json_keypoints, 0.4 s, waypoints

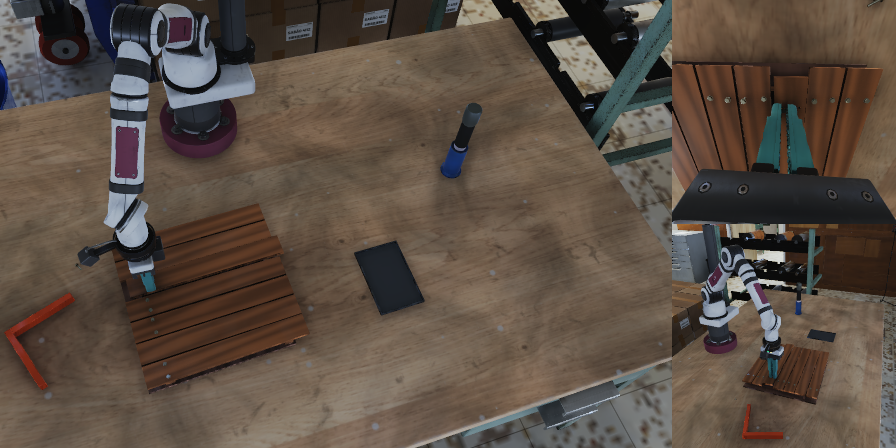R 384 -179 53, 0 0 -100, -100 3 0, 6. Camera 1003 -117 1210, -47 24 -85, 32 94 8
{"arm": {"points": [384.2, -178.6, 173.0, 397.3, -179.2, 53.0, 371.0, -178.6, 53.1]}}

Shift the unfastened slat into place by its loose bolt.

{"arm": {"points": [384.1, -178.5, 173.1, 394.3, -179.1, 53.1, 374.0, -178.6, 53.1]}}
